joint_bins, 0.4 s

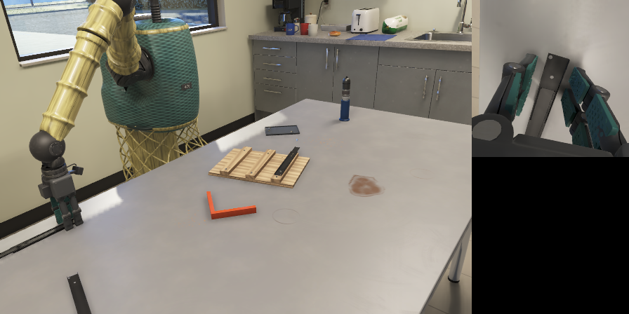R joints 130 22 -51 99 42 -40 8, 505 -771 778, 0 0 -100, 100 -4 0, 43. Torso joints 524. Base. Camera 1506 -1123 1374, -61 67 -42, 75 65 -6

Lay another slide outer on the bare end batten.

128 127 128 129 129 129 129 90 128 128 128 128
